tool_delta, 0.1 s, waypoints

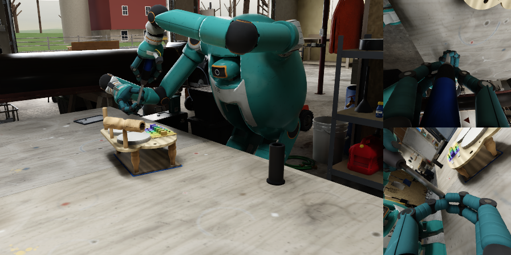R -205 261 1283, 65 30 -70, -63 73 -27, 0, tips 0 -5 128, 12 5 130, -12 4 130. L -175 149 1243, -31 87 39, -86 -8 -50, 17, tips 0 18 145, 12 -18 146, -12 -14 147. Base. Camera 383, -1 26 96, 100 3 0

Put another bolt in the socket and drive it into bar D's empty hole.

R501499500501501501501t500500500i500498499m500499499 L502499501500500494486t500473486i500526487m500514495 B500500500
